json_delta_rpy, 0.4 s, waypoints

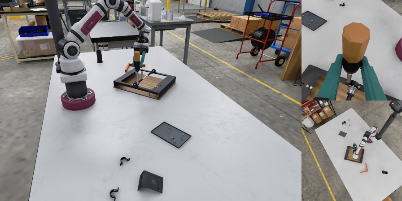R 326 -5 175, -41 -72 -57, -87 50 0, 30. Camera 53 -998 575, 29 81 -52, 94 -33 1

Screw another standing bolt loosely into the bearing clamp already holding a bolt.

{"arm": {"position": {"x": 0.5, "y": -0.4, "z": -1.6}, "grip": 0.00}}
